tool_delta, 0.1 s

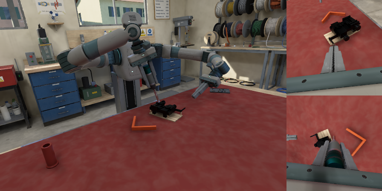R 28 232 798, 28 96 8, -91 29 -30, 34. L 293 379 956, -76 56 -34, -41 0 91, 3. Base. Camera 481, -2 35 94, 100 7 0

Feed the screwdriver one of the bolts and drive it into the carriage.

R486441517505499491466 L500500500500500500498 B500500500
